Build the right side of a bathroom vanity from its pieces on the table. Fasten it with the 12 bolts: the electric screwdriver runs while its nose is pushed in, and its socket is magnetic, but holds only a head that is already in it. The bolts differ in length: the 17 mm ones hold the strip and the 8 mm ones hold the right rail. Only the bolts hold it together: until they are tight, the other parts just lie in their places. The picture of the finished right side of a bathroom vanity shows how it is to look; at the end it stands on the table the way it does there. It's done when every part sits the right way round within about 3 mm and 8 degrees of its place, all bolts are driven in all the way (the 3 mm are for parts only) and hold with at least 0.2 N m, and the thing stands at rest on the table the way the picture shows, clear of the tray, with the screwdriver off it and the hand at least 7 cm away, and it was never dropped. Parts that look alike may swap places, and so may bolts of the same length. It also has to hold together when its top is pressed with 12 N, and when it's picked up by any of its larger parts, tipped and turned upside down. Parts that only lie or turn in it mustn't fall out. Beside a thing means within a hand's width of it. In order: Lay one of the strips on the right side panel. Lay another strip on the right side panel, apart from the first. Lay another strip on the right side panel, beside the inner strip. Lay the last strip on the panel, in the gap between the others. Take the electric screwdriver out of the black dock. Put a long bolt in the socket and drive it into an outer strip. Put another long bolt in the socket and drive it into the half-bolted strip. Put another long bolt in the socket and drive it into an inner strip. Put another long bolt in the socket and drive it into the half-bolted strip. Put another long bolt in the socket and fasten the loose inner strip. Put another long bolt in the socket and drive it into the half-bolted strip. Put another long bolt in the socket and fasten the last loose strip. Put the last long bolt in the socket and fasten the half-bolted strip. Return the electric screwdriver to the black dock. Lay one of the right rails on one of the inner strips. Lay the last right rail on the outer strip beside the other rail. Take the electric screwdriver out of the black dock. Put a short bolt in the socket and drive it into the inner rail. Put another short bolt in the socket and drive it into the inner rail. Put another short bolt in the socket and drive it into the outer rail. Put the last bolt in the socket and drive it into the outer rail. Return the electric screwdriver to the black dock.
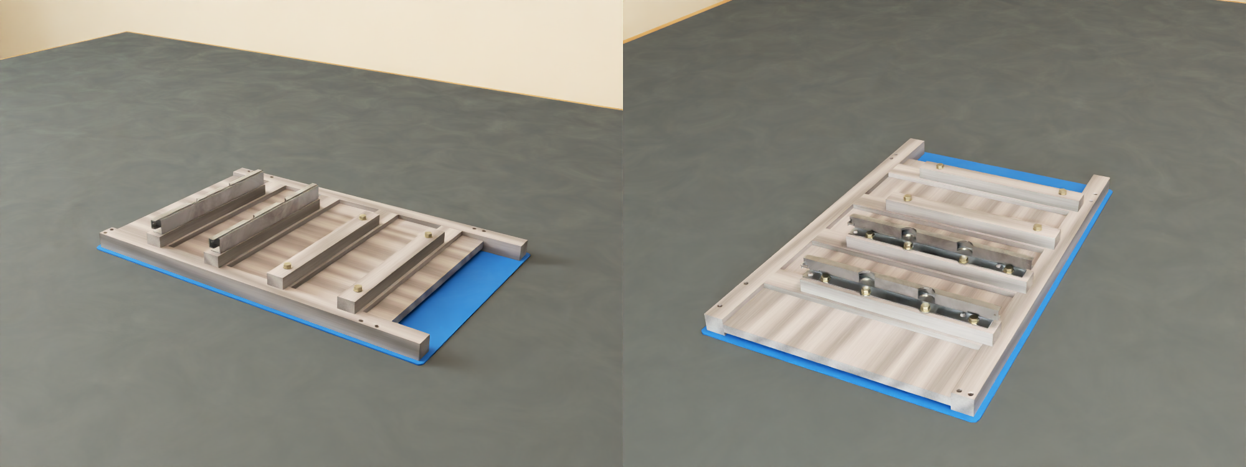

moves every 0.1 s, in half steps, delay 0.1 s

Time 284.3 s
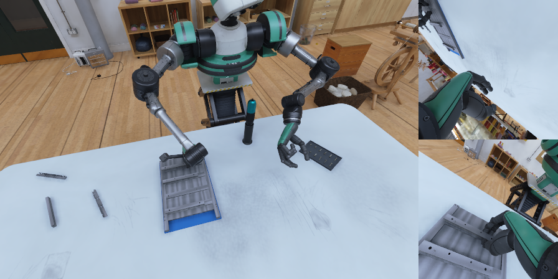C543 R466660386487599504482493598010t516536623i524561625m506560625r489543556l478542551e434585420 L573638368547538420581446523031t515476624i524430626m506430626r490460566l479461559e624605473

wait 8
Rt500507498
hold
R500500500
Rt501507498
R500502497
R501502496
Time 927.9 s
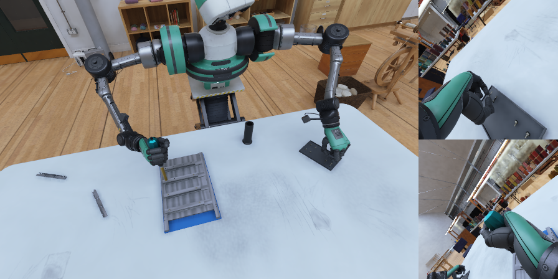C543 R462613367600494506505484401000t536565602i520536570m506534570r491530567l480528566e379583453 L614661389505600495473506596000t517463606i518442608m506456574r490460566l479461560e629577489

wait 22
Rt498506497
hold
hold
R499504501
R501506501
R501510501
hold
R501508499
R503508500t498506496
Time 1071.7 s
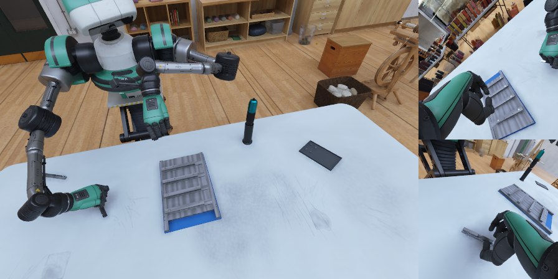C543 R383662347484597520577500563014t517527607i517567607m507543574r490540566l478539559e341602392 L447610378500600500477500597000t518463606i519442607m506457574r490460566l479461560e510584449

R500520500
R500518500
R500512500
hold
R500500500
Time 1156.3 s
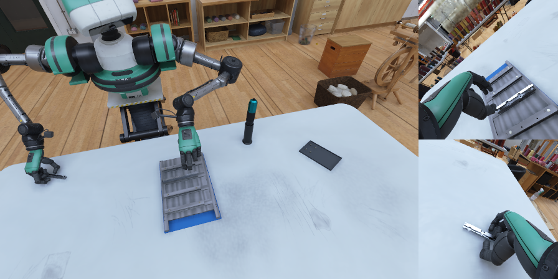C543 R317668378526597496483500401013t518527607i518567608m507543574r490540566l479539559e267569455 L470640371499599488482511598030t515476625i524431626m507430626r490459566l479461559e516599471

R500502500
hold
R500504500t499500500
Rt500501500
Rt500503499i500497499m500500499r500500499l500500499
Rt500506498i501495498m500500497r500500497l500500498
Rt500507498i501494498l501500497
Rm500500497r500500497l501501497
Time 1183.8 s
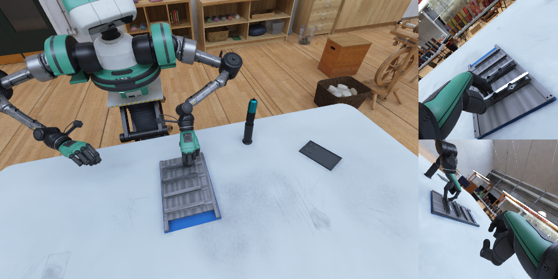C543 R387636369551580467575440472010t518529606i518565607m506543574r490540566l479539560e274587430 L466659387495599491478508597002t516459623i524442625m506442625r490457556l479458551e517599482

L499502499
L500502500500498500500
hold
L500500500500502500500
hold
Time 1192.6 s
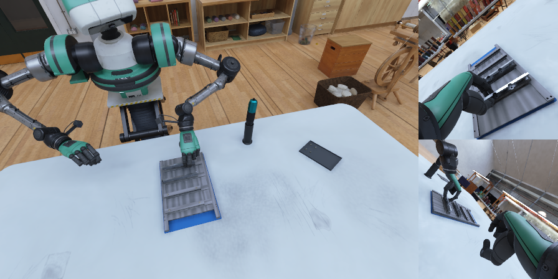C543 R387636369551580467575440472010t518529606i518565607m506543574r490540566l479539560e274587430 L466659387495599492477507597006t516461623i523440625m507440625r490457556l479458551e515605484

L500498500t500502500i500499500
Lt500502501r500500503l500501503
Lt500503501r500503506
Lr500501504l501502506
Lr500502505l500501504
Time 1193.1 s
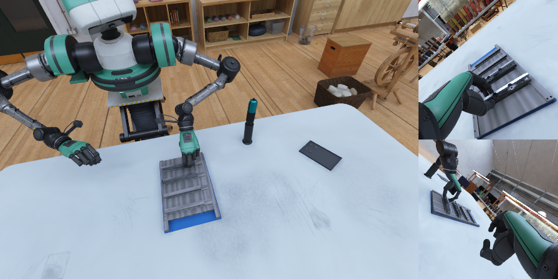C543 R387636369551580467575440472010t518529606i518565607m506543574r490540566l479539560e274587430 L466658387495599492477507597012t516466624i523439625m507439625r490459560l478459554e515605484

Lt500502500r500501505l500500503
Ll500500502
hold
Lr500500501
Ll500501501
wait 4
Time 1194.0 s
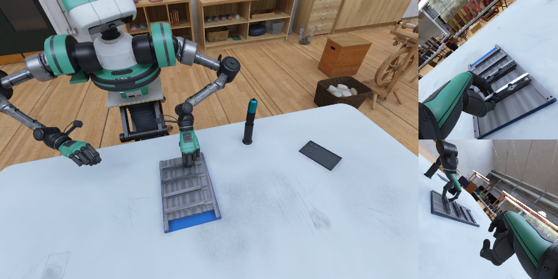C543 R387636369551580467575440472010t518529606i518565607m506543574r490540566l479539560e274587430 L466658387495599492477507597014t515468624i523439625m507439625r490460566l478461559e515605484

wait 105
Lt500501500i500498500m500499500
L500498500
L500494500t500503500i500497500m500497500
L500492500
L500492500t500503500i500497500m500497500
L499490501t500504500i500497500m500496500
L499486501t500503500m500497500
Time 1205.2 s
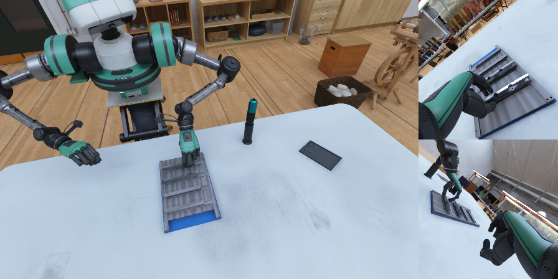C543 R387636369551580467575440472010t518529606i518565607m506543574r490540566l479539560e274587430 L466657387495599492477507597020t515471624i523436625m507436625r490460566l478461559e515604483

L500472500t500504500i500497500m500497500
L503454500499500499500i500497500m500498500
L507430498499502499500m500498500
L511414497501506499500
L531412493503516497500
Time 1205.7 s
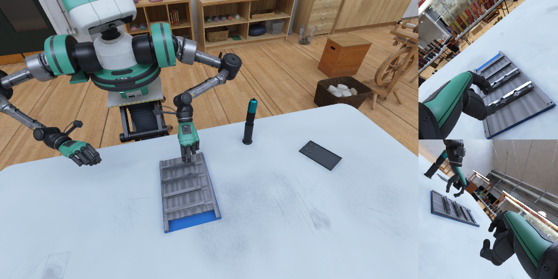C543 R387636369551580467575440472010t518529606i518565607m506543574r490540566l479539560e274587430 L466645387495599491478508597030t515475624i523431625m507431625r490460566l478461559e516601483

L550418487504528496500
L564422483504536496500
L567420481503538497500
L570420480503538497500
L571424479504538496500
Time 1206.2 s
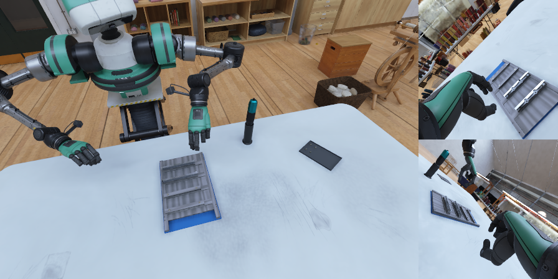C543 R387636369551580467575440472010t518529606i518565607m506543574r490540566l479539560e274587430 L481624383497600495505505600030t515476624i523431625m507431625r490460566l478461559e520588486

L569426479504538496500
L562430481504536496500
L549442485504528496500
L535458492503520497500
L518478495
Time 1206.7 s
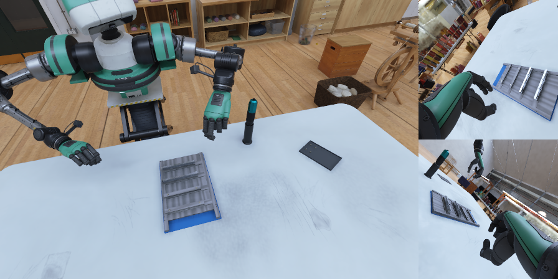C543 R387636369551580467575440472010t518529606i518565607m506543574r490540566l479539560e274587430 L496607379499600499534501594030t515476624i523431625m507431625r490460566l478461559e519588479

L507492498
hold
hold
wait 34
B500505500
B501512500
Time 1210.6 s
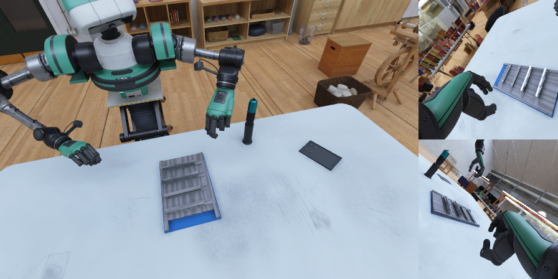C543 R387636369551580467575440472010t518529606i518565607m506543574r490540566l479539560e274587430 L498605378500600499536501593030t515476624i523431625m507431625r490460566l478461559e519589477

B502521500
B503529501
B503537501
B504544501
B505550500
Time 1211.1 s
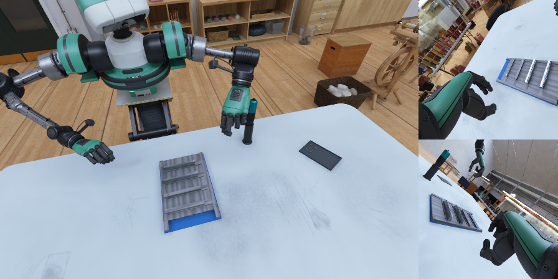C543 R401636371551579467575440473010t518529606i518565607m506543574r490540566l479539560e286587431 L512605380500600499536501593030t515476624i523431625m507431625r490460566l478461559e531589479

B505555500
B505560501
B505564501
B506567501
L501500501 B506568501
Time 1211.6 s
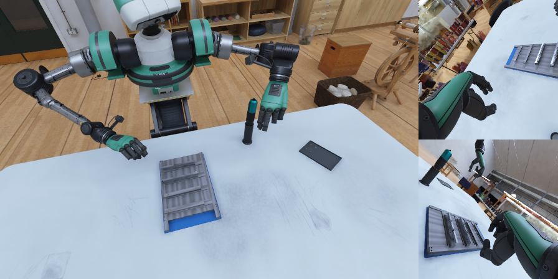C543 R431636375551580467575440473010t518529606i518565607m506543574r490540566l479539560e315587435 L543605385500600499536501593030t515476624i523431625m507431625r490460566l478461559e560589483

B506568501
B506567501
B506566501
B506563501
B505558501
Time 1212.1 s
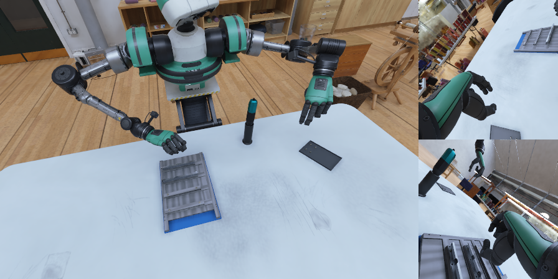C543 R467636380551580468576440473010t518529606i518565607m506543574r490540566l479539560e350587440 L578605391500600499536501593030t515476624i523431625m507431625r490460566l478461559e595589489

B505553501
B504547501
B503541501
B503534501
B503526500
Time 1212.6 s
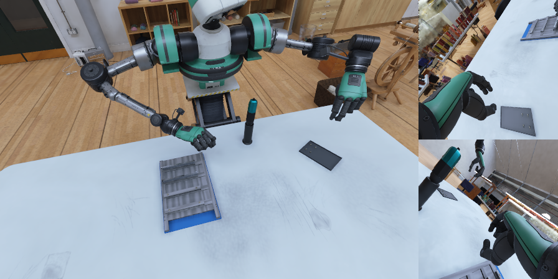C543 R492636384551580468576440473010t518529606i518565607m506543574r490540566l479539560e377587443 L603605395500600499535501594030t515476624i523431625m507431625r490460566l478461559e621589493

B502517500
B500508500
hold
hold
hold
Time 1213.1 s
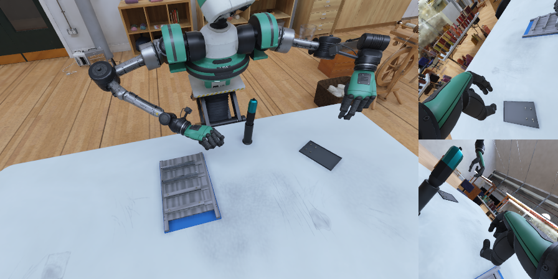C543 R498636385551580468576440473010t518529606i518565607m506543574r490540566l479539560e385587445 L609605396500600499535501594030t515476624i523431625m507431625r490460566l478461559e629589495

hold
hold
hold
hold
hold
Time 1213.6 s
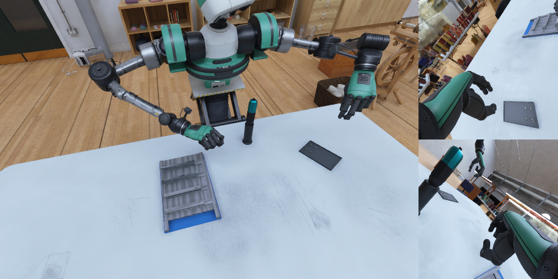C543 R498636385551580468576440473010t518529606i518565607m506543574r490540566l479539560e385587445 L609605396500600499535501594030t515476624i523431625m507431625r490460566l478461559e629589495

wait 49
Rt499499500i500501501
Rt500496505i499505507m500501504r500500501
Rt500485515i497518516m499504522r500499515l501498506
Rt499471518i500531516m498526544r499510540l500502528
Rt498466512i502531509m498549545r495547554l496528547
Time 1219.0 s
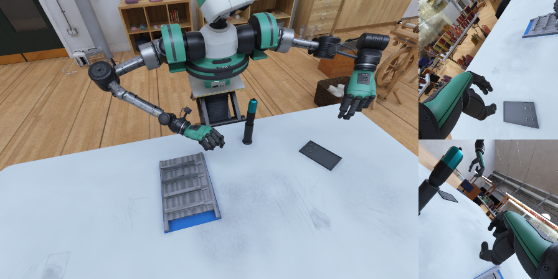C543 R498636385551580468576440473025t518521616i516577620m506544587r490538574l480537563e385587445 L609605396500600499535501594030t515476624i523431625m507431625r490460566l478461559e629589495

Rt499473503i504522501m499558528r498568539l492562537
Rt498486498i504509499r499551516l493557518
Rt499494498i503504499m500520500r501523500l496539497
Rr500509498l499515494
Rm500502500
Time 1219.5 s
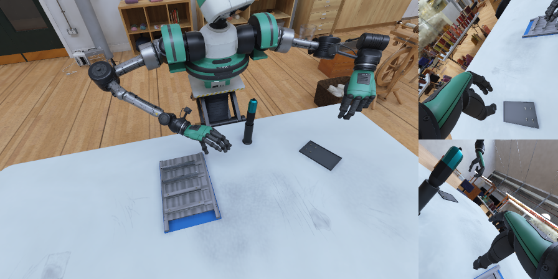C543 R498636385551580468576440473096t516489623i520605624m504604625r488600623l472597606e385587445 L609605396500600499535501594030t515476624i523431625m507431625r490460566l478461559e629589495

Rr500505499
R500498500501500499500t500504501i500496501m500496500r500497500l500499500
R503496503508498497500
R506494505515498495500t500503501i500498501m500497500r500498500l500499501
R507490507522496491500
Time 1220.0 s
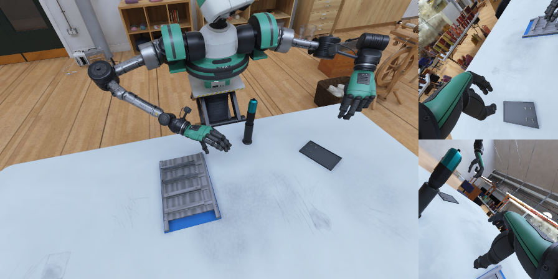C543 R498636386553580471575440472096t515491623i521602625m504603625r487603622l472601603e385586444 L609605396500600499535501594030t515476624i523431625m507431625r490460566l478461559e629589495

R507492510528496490500t500501501i500499501m500499501r500499500l500499501
R509490508531496490500t500499500i500499500m500501500r500501500l501500500
R509490511534494487500t500500501m500501500r501500500
R510490512536494487500t500498500i500503499m500502500r500502500l500502499
R512490511536494487500t500499500i500504499m500501500r500501500l500501500
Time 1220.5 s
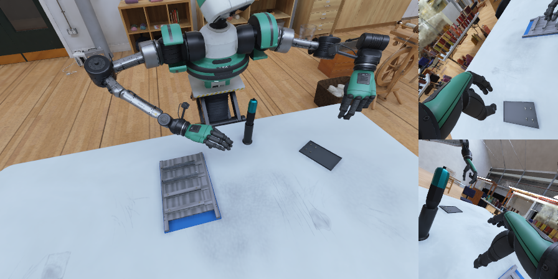C543 R501633389562579495570442459095t515491624i521599626m504603625r488604622l472602604e387579439 L609605396500600499535501594030t515476624i523431625m507431625r490460566l478461559e629589495

R512488511536494487500t500498499i500506498m500502500r500502500l500502499
R512488511536494487500t500499500i500502499m500500499r499500500l500501500
R512490511536494487500t500498500i500503499m500502500r500501500l500501499
R512490511536494487500t500501500i500501499m500499500r500499500l500499500
R510490512535494486500t500499500i500505499m500502501r500502500l500501499e511504485
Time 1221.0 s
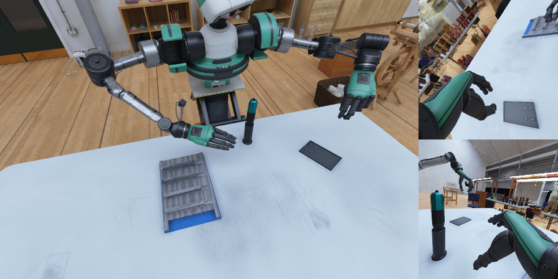C543 R504630393570568523567450445096t515488623i521602625m504605625r487605622l472603603e390575434 L609605396500600499535501594030t515476624i523431625m507431625r490460566l478461559e629589495

R512490514535494486500m500501500l500499501
R512492511536496487500
R512492511536494487500l500499501e512510487
R513494512536494487500l500501499
R512492514535494486500
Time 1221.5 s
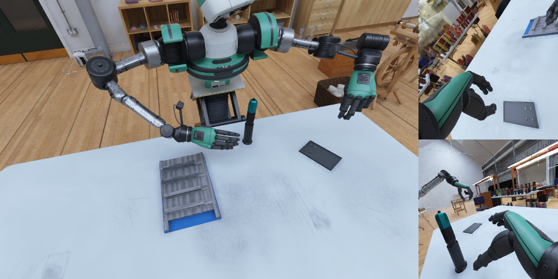C543 R507627396575550544565461434096t515488623i521606624m504606625r487607622l472603603e393577430 L609605396500600499535501594030t515476624i523431625m507431625r490460566l478461559e629589495

R512492514535494486500
R510492512536496487500
R510492512536494487500
R510494515535494489500
R512494514535494489500
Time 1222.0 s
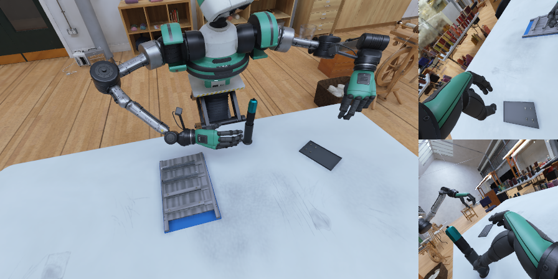C543 R511624400576521561565477427096t515488623i521606624m504606625r487607622l473601604e397579426 L609605396500600499535501594030t515476624i523431625m507431625r490460566l478461559e629588495

R513494515536496487500
R522492523531496488500
R534494534522496491500
R538496538513498495500
R534498534
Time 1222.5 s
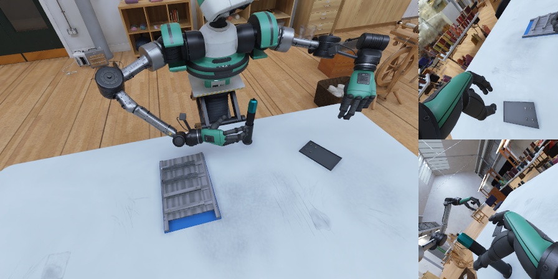C543 R517622407574497567566490426096t515488623i521606624m504606625r487607622l473601604e401583422 L609605396500600499535501594030t515476624i523431625m507431625r490460566l478461559e629588495

R521498522
R510498510
hold
hold
hold
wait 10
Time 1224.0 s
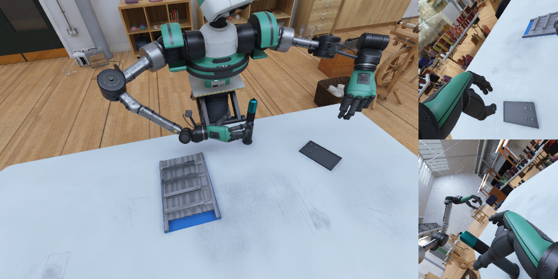C543 R521622410575497566566491425096t515488623i521606624m504606625r487607622l473601604e402585422 L609605396500600499535501594030t515476624i523431625m507431625r490460566l478461559e629588495

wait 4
R512498511
R528498523
R541498535499498499500
R550500541e525520482
R555500546
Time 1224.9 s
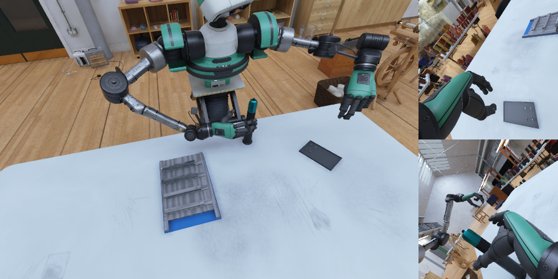C543 R527621416574496567566490426096t515488623i521606624m504606625r487607622l473601604e404587420 L609605396500600499535501594030t515476624i523431625m507431625r490460566l478461559e629588495

R556496549
R553494549
R548496548
R542498539
R534498531
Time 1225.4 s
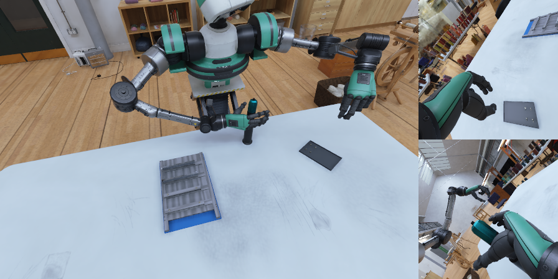C543 R540621427574496567567490426096t515488623i521606624m504606625r487607622l473601604e411595417 L609605396500600499535501594030t515476624i523431625m507431625r490460566l478461559e629589495

R525498523
R521498519
R518498516
R518498516
R512500511
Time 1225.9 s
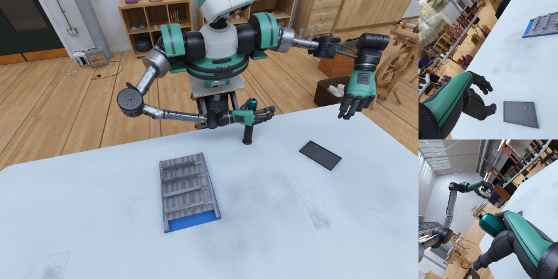C543 R547621433574497567567490426096t515488623i521606624m504606625r487607622l473601604e416602417 L609605396500600499535501594030t515476624i523431625m507431625r490460566l478461559e629589495

hold
hold
hold
hold
hold
hold
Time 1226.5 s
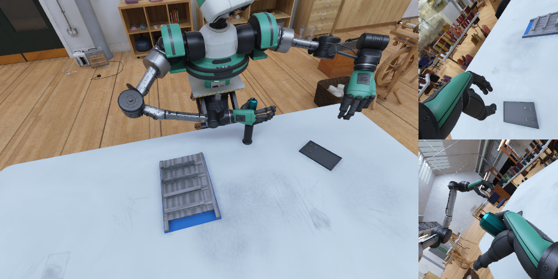C543 R548621433574497567566490426096t515488623i521606624m504606625r487607622l473601604e416604418 L609605396500600499535501594030t515476624i523431625m507431625r490460566l478461559e629589495

R503498506
hold
Ri500498501
Rt503509503i501484503m500492501r500498500
Rt510530504i500448493m501464494r500479501l500497502
Rt516556494i499435464m501437465r502441484l503462503
Rt514561482i499456438m501444443r503433453l506437481
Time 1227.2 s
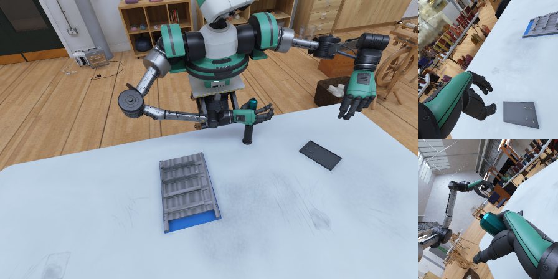C543 R548621433574497567566490426057t521505627i521570624m505583624r487595623l473599605e416604418 L609605396500600499535501594030t515476624i523431625m507431625r490460566l478461559e629589495

Rt508544480i499485449m501471451r502455439l506443452
Rt504522486i500504474m500495471r501487453l502472450
Rt502511490i500503489m500500487l500498468
Rt502508492i501503489m500501487r500503485l500504483
Rt501510489i501503487m500502486r500503484l500505481
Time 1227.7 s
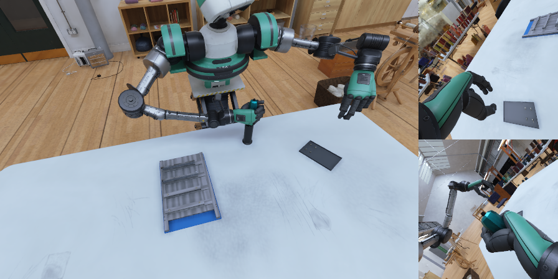C543 R548621434574497567566490426000t533557608i520539575m505539576r490535573l478534571e416604418 L609605396500600499535501594030t515476624i523431625m507431625r490460566l478461559e629589495

Rt501509492i501505487m500502485r500504482l500506480
Ri500505486m500503484r500505481l500507479
R500492503t500507495i500506485m500503483r500506481l500508478
R497482503t500508496i501506484m500504483r500507480e493492499
R496468502503502500500m500505482r500508479l500509478
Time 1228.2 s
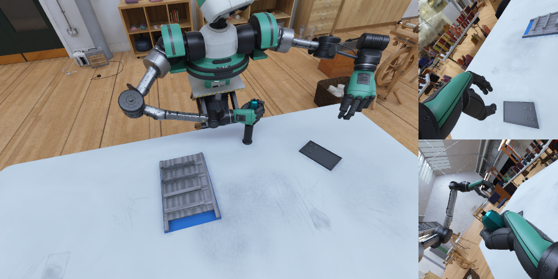C543 R548620434574497567566490426000t534562601i520539574m505539575r490535572l478533570e416604418 L609605396500600499535501594030t515476624i523431625m507431625r490460566l478461559e629589495

R494456500t500509496i501506483m500505481r500508478l500509477
R496442499m500506481
R496432499t499509496i500506483m501506480r499509480
R496426499t499510495r499508477l500508478
R497424497i500506483m500506481l500508477
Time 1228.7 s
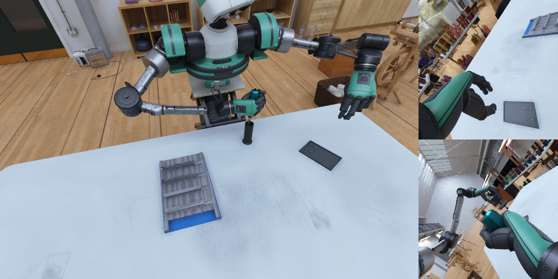C543 R547607434574495567566489426000t535562603i520538574m506538574r491534572l479532570e414602418 L609605396500600499535501594030t515476624i523431625m507431625r490460566l478461559e629589495

R497422500t499511493i500506482m500506480
R496422502502500504500t499512493r499508476l500507476
R493434502t499512492i501505482r499509477
R491450497t499512492m500506479r500508475l500508475
R496470496i501505481r499509476
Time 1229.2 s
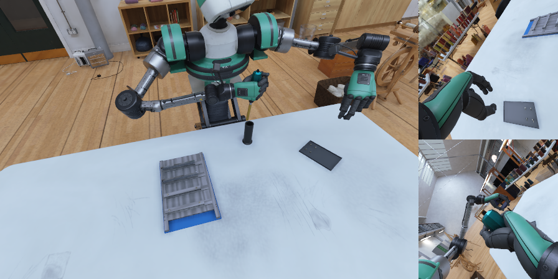C543 R547589434574496567566490426000t535563603i520538573m506538574r491533571l479531569e412607422 L609605396500600499535501594030t515476624i523431625m507431625r490460566l478461559e629589495

Rm500506478
hold
R500498500499500501500t498512492i500505481m500506478
hold
Rt497511492i500505480
Rm500506477
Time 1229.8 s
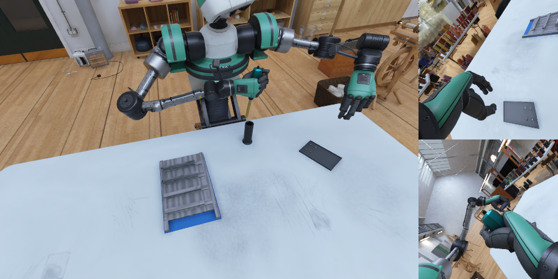C543 R547586434574496567566491426000t535564603i520537573m506537573r491532571l479530569e413610423 L609605396500600499535501594030t515476624i523431625m507431625r490460566l478461559e629589495

hold
Rt498511493i500505479
hold
Rt498511494
Rm499506477
Rl500509476
hold
hold
hold
hold
hold
hold
hold
hold
Rt497512492i499505479r500510476
Rm500506477l499509476
hold
hold
Rr499510476
hold
Ri500505479
hold
hold
Rt498512492
hold
hold
hold
hold
hold
hold
Ri501505479
hold
hold
hold
Rt498512491r498510476
hold
hold
hold
Ri500506479r499510476
Rt498511493
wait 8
Rt497511493
hold
hold
hold
Rt498511494
hold
hold
hold
hold
hold
Rt498512492l498509476
hold
hold
Rr500510476l499509476
Rt498512492
hold
Rr499510476
Rt498512491l499509476
hold
Ri500506479
hold
hold
hold
hold
hold
Rt499511493
hold
hold
hold
Rr498510476
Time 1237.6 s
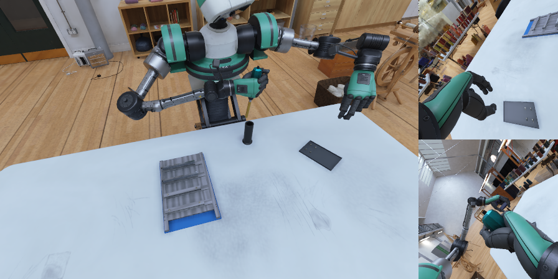C543 R547586434575496567566491425000t536564602i520537572m505536573r491532570l479529569e413610423 L609605396500600499535501594030t515476624i523431625m507431625r490460566l478461559e629589495

hold
hold
Rt498510493l500509476
Rr499510476
hold
Rt498510494
Rl499509476
hold
hold
hold
hold
hold
hold
hold
hold
hold
Rm499507477
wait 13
Rm500507477l499509476
hold
hold
hold
hold
Rr500510476
hold
hold
Rr499510476
hold
hold
hold
hold
hold
hold
hold
hold
hold
hold
hold
hold
Rr498510476
hold
hold
hold
hold
Rr499510476
Rt499510494
hold
hold
hold
hold
hold
hold
hold
Rt498511493
hold
hold
hold
hold
Rl500509476
hold
hold
Rr499510476
Rl499509476
hold
hold
hold
hold
hold
hold
hold
hold
hold
Rt498511492 Lt500501500i500499500
Lt500506502i500492502m499506497
Lt500518502i497480502m498518484
Lt500526501i495474501m499526464
Lt500528498i495472497m500517459
Lt500521497i494483496m501508467
